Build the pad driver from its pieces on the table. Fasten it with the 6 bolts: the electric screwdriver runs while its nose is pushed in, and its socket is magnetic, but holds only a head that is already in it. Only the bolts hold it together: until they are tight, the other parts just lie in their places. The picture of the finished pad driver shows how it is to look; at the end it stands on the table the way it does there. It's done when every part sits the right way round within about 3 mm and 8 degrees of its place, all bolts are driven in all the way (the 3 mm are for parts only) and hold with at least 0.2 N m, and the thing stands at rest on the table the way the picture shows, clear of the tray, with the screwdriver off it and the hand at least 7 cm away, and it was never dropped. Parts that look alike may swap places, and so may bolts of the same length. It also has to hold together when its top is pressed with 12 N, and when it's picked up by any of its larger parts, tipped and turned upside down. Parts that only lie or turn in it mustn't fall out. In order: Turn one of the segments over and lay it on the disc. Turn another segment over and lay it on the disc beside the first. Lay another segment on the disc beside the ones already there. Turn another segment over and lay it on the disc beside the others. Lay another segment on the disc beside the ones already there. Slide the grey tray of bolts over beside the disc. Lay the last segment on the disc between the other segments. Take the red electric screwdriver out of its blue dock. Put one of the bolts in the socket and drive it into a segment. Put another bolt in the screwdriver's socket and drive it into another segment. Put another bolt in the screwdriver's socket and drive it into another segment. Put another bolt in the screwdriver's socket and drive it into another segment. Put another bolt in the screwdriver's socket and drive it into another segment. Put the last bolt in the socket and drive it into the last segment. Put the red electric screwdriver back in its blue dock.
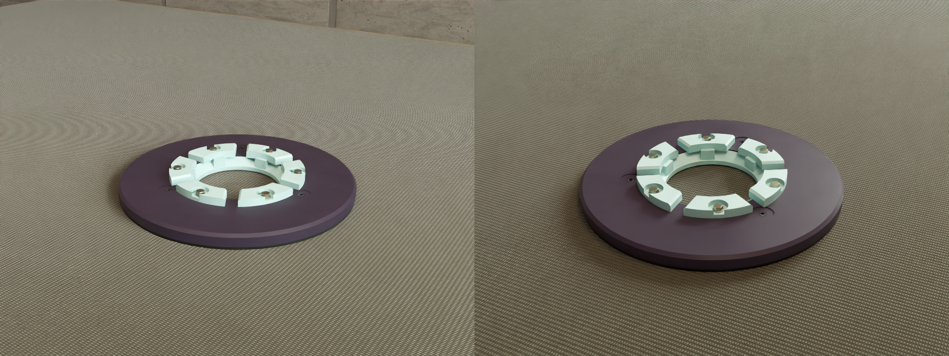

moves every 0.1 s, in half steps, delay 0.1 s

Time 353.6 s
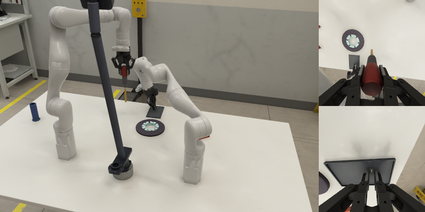C529 R496741669529595492524500597010e501650604 L453659626501600500400501509034e393572575

hold
R500502500
R500504500
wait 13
R500504500500500500494
hold
hold
hold
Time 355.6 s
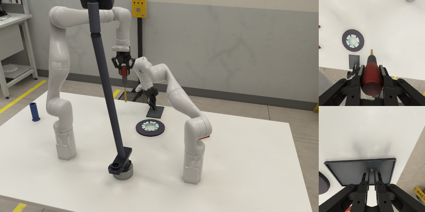C529 R496741669529595492524500597006e501650604 L453659626501600500400501509034e393572575

hold
R500490500500498506497
R500472497498498513500
R503448495497496524500
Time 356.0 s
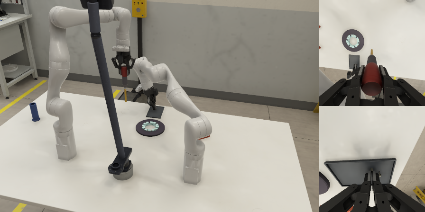C529 R496741669528596492524501597002e502648604 L453659626501600500400501509034e393572575

R505434488497494534500
R515440477497494534500
R517454467497494534500e570404475
R522470458497492534500
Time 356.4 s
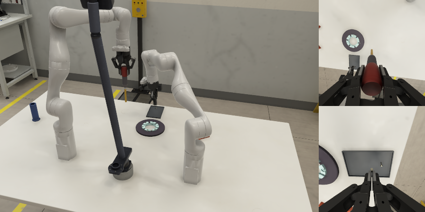C529 R497728666506599491518508598002e517625600 L453659626501600500400501509034e393572575

R532476454499494533500
R539484446499494533500 L515498496
R538486439499494533500 L533498493
R542490435500494534500 L563498488
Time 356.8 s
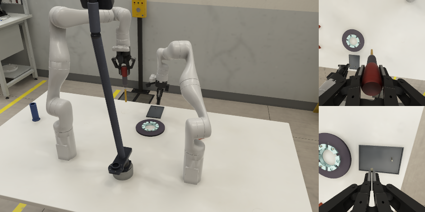C529 R503724657486598490512512599002e531613595 L454659626501600500400501509034e393572576

R543492433501494536500 L585496489
R548492430501494536500 L599496484
R550490429501494538500 L602494484
R550490432501494538500 L604496483500500500500
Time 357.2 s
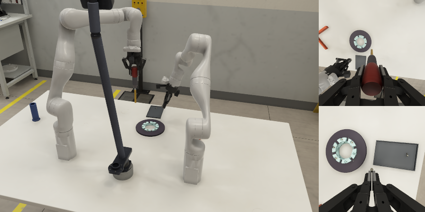C529 R512722642463592489504513599002e553603587 L470659623501600500400500509034e403576583

R547494432503494537500 L604498483
R534494435504494539500 L605500485
R526496438504494541500 L605498485
R504498446505494543500 L592504485
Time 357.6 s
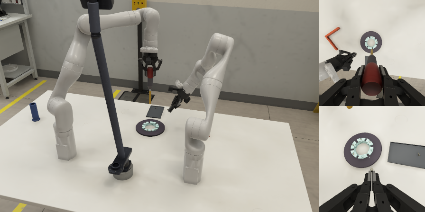C529 R521720628440579490496510599002e577602580 L492658620500600500400500508034e421584590

R484498459505494543500e590558495 L573512488
R470500473505496540500 L549520496
R467502486504498533500 L529526497
R469502492504498523500 L512526498
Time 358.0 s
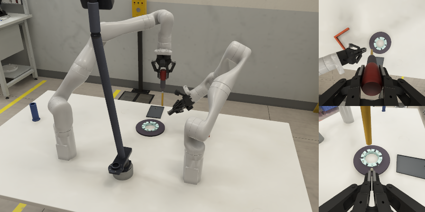C529 R518720619418556490490503599002e600616578 L509662617500600500400500508034e437594592

R476498497503498516500 L504524499
R490500501 L500516500
R497500500500500503500 L500510503
hold
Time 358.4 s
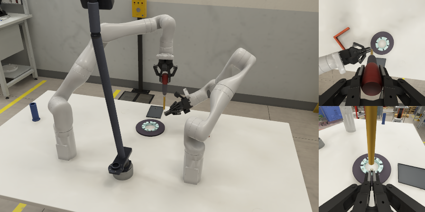C529 R514720618413549490489500599002e603620579 L510667617500600500400500509034e436594593

hold
hold
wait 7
L500500500
L501508502
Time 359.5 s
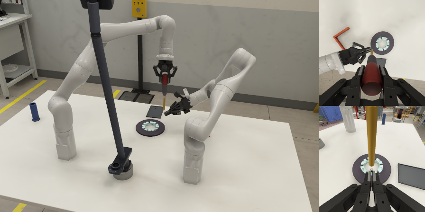C529 R514720618413548490489500599002e603620579 L510667617501600500400501509034e436594593

L504512502
L501512502
L500506500
L500506500
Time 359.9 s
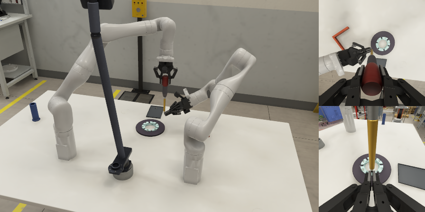C529 R514720618413548490489500599002e603620579 L511670617500600500400500509034e436594593

L500506500
hold
L500502500
R497498500 L501500502
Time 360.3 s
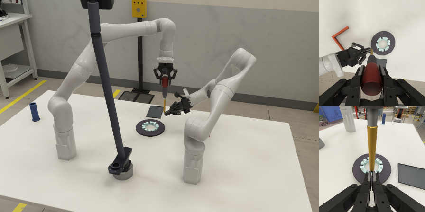C529 R514720618413549490489500599002e603620579 L511671617501600500400501509034e436594593

hold
hold
R500498500
L498498501
L497498500
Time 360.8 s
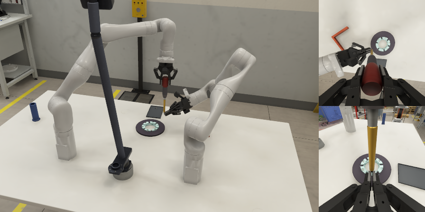C529 R514720618413549490489500599002e602620579 L511671617500600500400500509034e437594593

L499498498
L502500496
L503500497
L503500497500494500500
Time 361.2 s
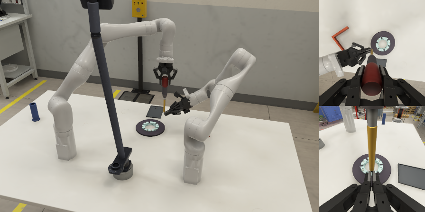C529 R514720618413549490489500599002e602620579 L511671617500600500400500509034e436594593

L501500502500478500500
L498500501499466498500
L498500501499460498500
L500500500502460499500
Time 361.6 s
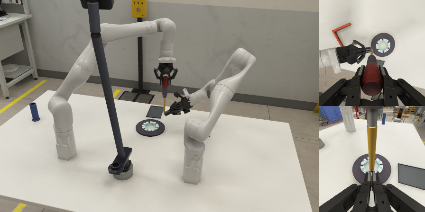C529 R514720618413549490489500599002e602620579 L510671617500600500400500491034e437594592

L502500499500460500500
L500500500500460500500
L498500501500460500500
L499500498502460499500e503494485
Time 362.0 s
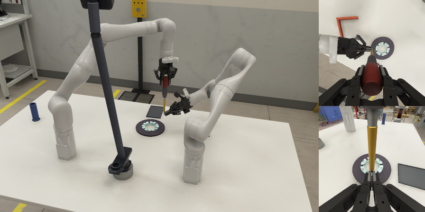C529 R514720618413549490489500599002e602620579 L511671617500600500408500461034e437593591

L499500498500460500500
L500500500500460500500
L500500500500460500500
L500498500500460500500
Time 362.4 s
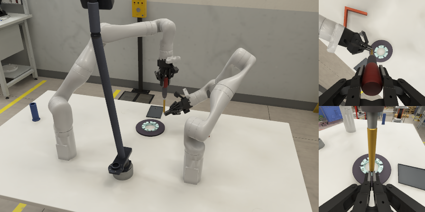C529 R514720618413549490489500599001e602620579 L511671617500600501426501433034e438592588

L500498500500460500500
L500498500500468500500
L502498499500482500500
L500498500
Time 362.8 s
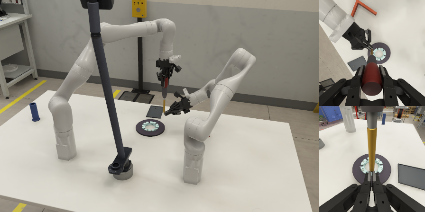C529 R514720618413549490489500599002e602620579 L511671617500600501442501418034e438592587

hold
hold
hold
hold
hold
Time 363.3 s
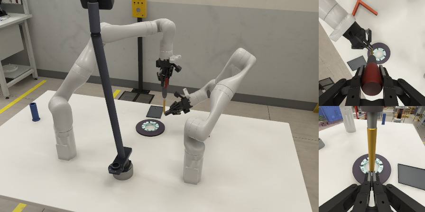C529 R514720618413548490489500599002e603620579 L511671617500600501443501418034e438592587

hold
R500502500500500500510
hold
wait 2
R500502500500500500540
